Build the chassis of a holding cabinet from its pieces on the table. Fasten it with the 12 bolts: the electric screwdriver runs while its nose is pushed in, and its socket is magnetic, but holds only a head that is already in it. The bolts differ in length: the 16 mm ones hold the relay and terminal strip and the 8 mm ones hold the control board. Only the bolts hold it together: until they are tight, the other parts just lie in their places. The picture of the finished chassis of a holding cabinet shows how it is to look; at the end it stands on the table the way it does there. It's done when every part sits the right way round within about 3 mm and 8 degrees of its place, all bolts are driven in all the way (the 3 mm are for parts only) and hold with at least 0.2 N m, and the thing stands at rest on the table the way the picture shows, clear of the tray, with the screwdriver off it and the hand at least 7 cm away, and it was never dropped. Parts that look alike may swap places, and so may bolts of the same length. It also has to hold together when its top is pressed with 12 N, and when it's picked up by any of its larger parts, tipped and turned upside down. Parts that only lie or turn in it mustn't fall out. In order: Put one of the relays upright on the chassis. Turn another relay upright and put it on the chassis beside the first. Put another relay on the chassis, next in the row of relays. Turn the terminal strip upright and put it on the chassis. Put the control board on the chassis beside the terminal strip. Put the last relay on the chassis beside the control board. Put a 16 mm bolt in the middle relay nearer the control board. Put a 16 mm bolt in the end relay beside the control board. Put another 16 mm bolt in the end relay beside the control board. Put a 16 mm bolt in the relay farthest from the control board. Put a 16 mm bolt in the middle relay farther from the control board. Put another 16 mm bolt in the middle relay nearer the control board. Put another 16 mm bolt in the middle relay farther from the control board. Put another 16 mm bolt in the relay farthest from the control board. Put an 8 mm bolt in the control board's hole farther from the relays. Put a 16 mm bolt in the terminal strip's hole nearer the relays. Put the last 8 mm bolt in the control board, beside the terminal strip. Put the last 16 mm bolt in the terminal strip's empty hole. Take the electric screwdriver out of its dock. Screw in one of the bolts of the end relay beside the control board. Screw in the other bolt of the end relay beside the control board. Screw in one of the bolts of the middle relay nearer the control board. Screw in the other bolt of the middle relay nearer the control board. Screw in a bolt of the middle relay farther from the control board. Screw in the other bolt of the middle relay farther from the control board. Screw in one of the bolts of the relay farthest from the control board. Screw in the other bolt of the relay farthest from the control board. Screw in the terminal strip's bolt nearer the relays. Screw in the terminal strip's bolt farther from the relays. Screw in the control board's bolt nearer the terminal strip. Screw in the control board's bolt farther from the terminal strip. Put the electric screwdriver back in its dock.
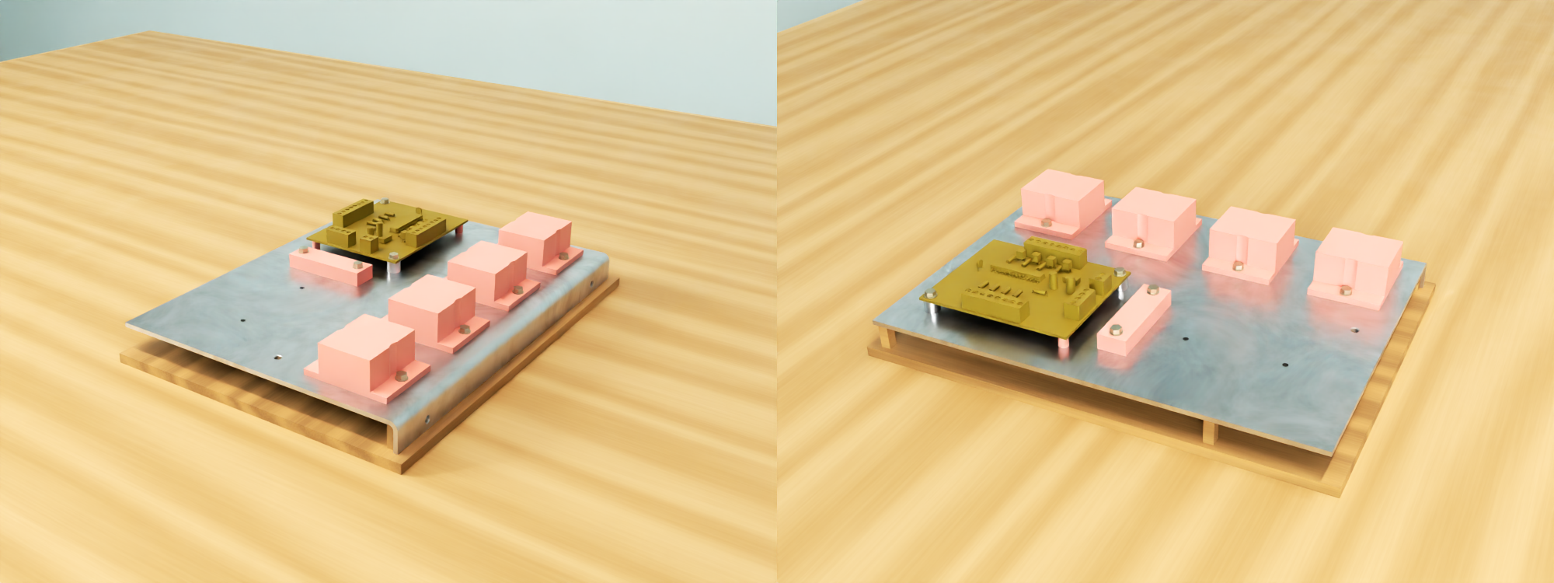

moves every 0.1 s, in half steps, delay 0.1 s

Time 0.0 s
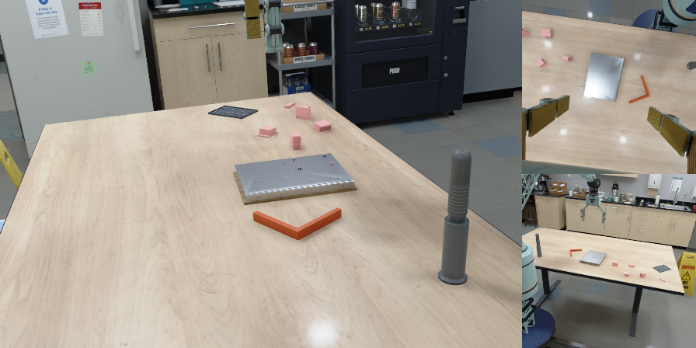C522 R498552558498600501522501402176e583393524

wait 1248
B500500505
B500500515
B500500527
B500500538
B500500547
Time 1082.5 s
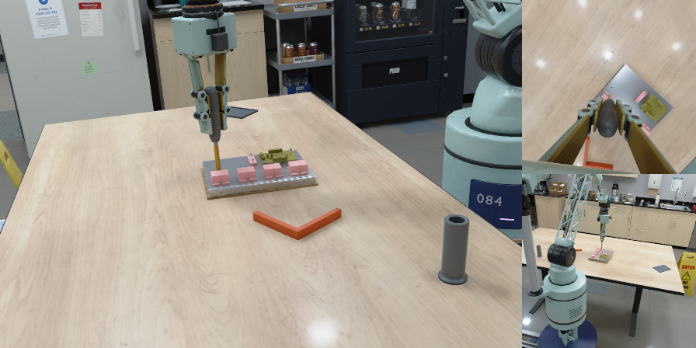C522 R467596570499600499574501568031e554433577

hold
R502514501
R500514500
hold
hold
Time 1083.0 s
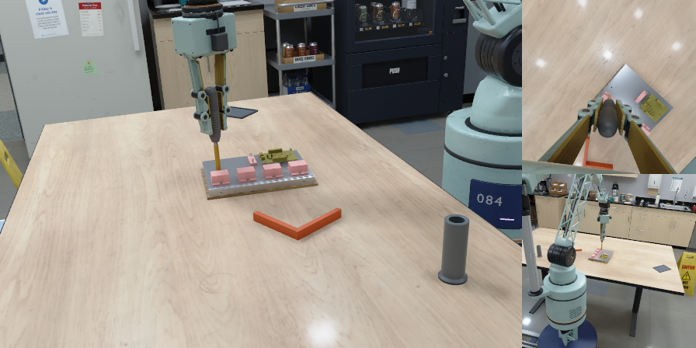C522 R467596570499600499574501568031e554433577

hold
hold
hold
hold
hold
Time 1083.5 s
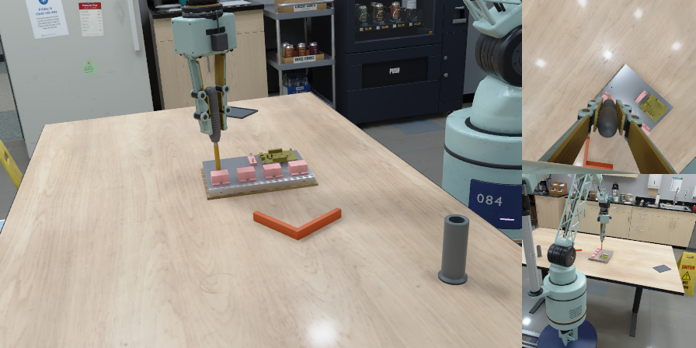C522 R467596570500600499574501568031e554433577

hold
hold
hold
hold
hold
hold
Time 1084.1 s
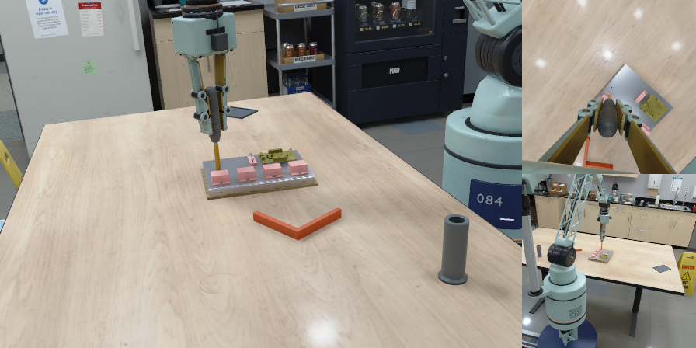C522 R467596570500600499574501568031e554433577

hold
hold
hold
hold
hold
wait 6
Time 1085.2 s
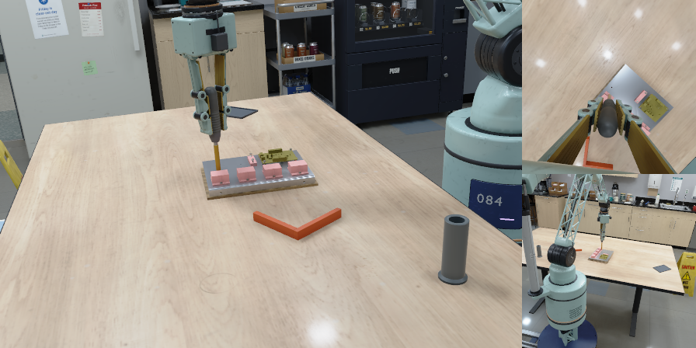C522 R467596570500600499574501568031e554433577

hold
hold
hold
hold
hold
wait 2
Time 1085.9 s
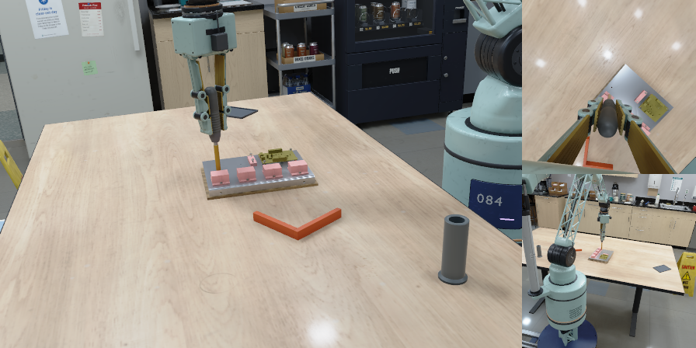C522 R467596570500600499574501568031e554433577

hold
hold
hold
hold
hold
hold
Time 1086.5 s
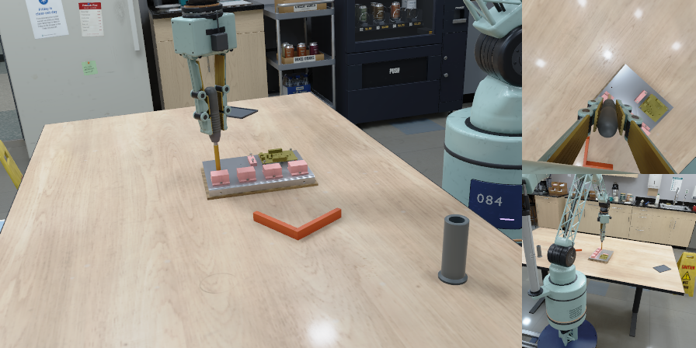C522 R467596570500600499574501568031e554433577

hold
hold
hold
hold
hold
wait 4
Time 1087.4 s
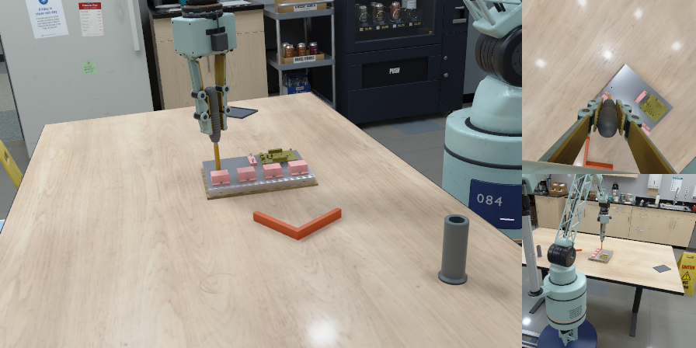C522 R467596570500600499574501568031e554433577

hold
R500512500
R500508500501496498500
R500502500501494498500
R502500501
R502498501
R502492501
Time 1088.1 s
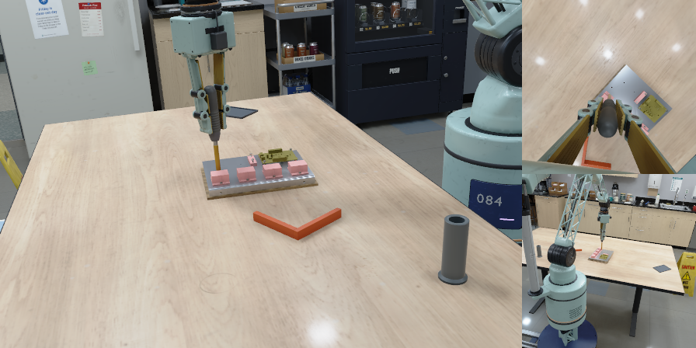C522 R467595570500600499572501570031e554433577

R500482500
R500470500
R501462498
R500466500
R502472501
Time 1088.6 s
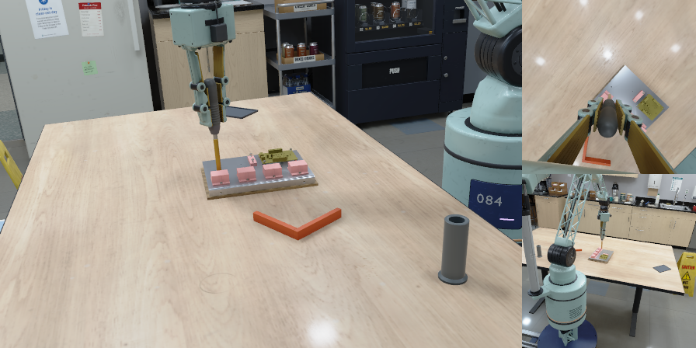C522 R467590570500600499572500570031e557432577

R506484506
R516494512
R534500524
R549498535499502502500
R563496547
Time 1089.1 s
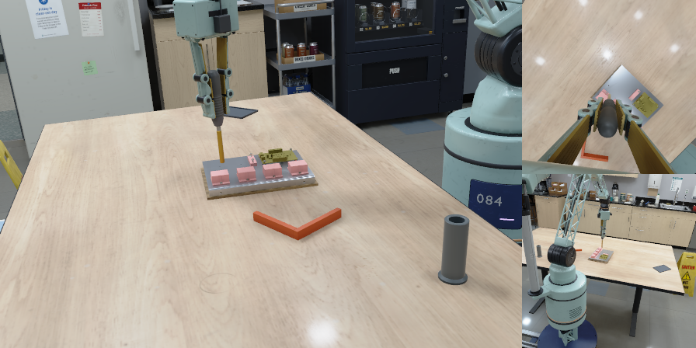C522 R472587573500600499572501570031e564428580

R571496552501504498500
R566498549
R554502541502502497500
R535510527
R516516512
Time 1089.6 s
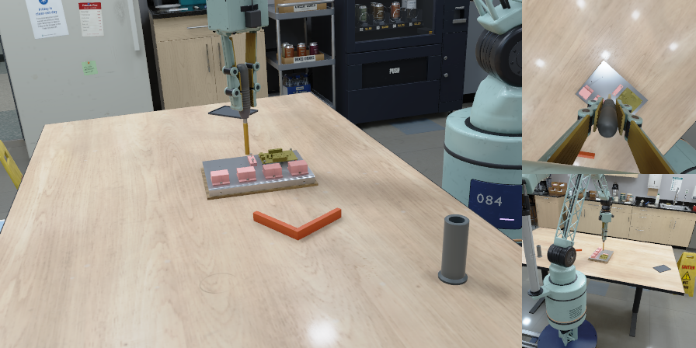C522 R486587584499600498573502568031e573423584

R502512504
hold
hold
hold
hold
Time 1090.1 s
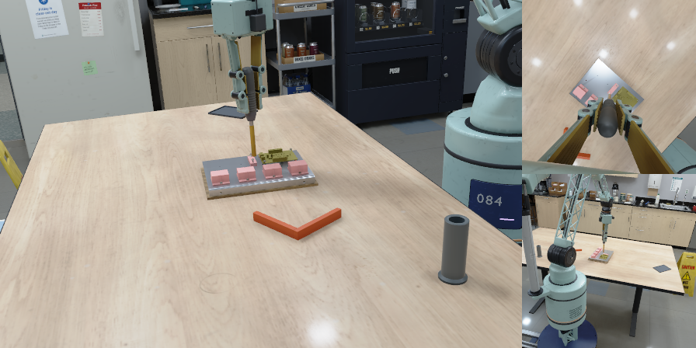C522 R488589586500600499573501568031e572423585

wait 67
R497502501
R496506502
R496510502
R499508502
R499506502
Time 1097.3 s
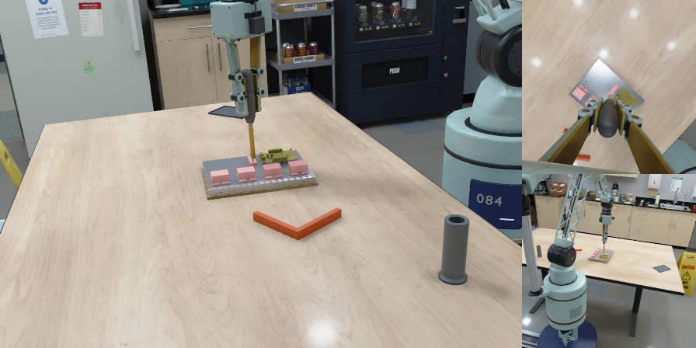C522 R487591586500600499573501568031e571424585

R500504500
hold
hold
hold
hold
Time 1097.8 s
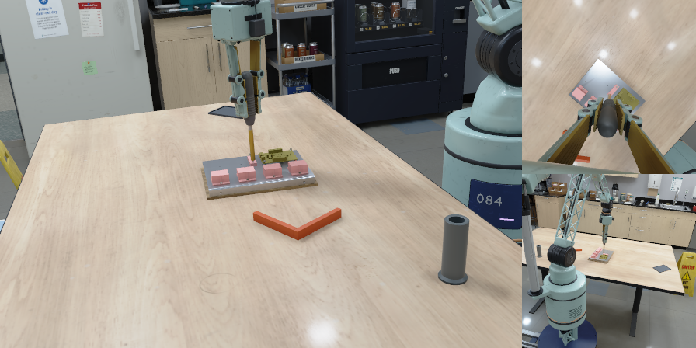C522 R487592586500600499573501568031e570424585

hold
hold
hold
hold
hold
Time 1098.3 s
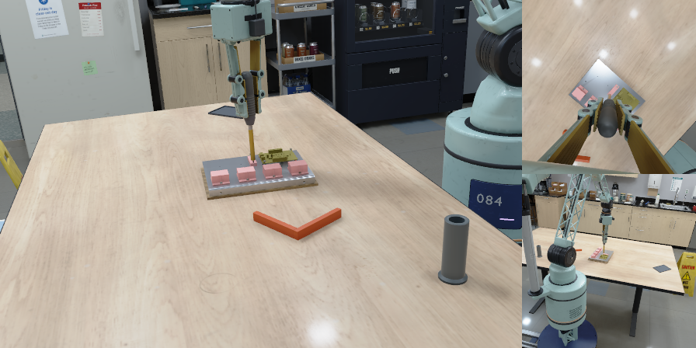C522 R487592586500600499573501568031e570424585

hold
R500500500
R500504500
R500510500
R500514500
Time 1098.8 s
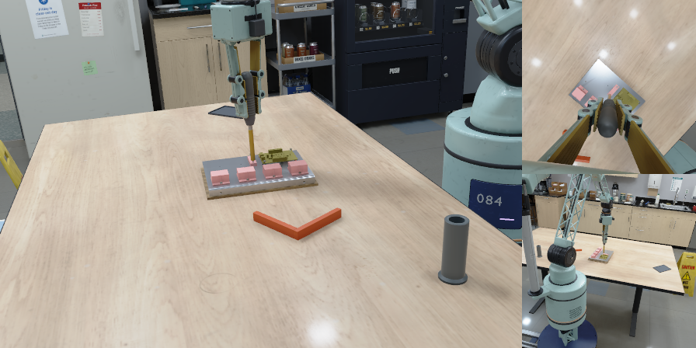C522 R487593586500600499573501568031e569424585

R500514500
hold
hold
hold
hold
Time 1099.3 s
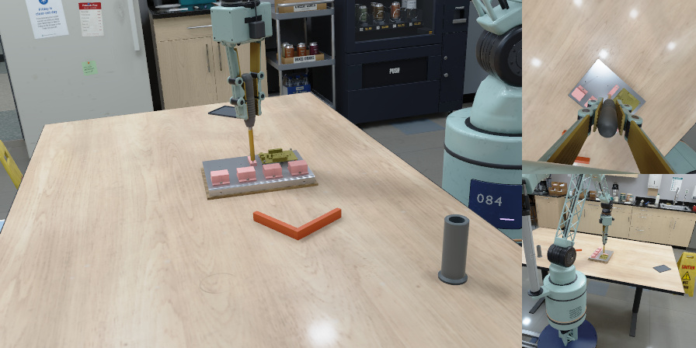C522 R487593586500600499573501568031e569425585

R500510500
hold
hold
R500510500
hold
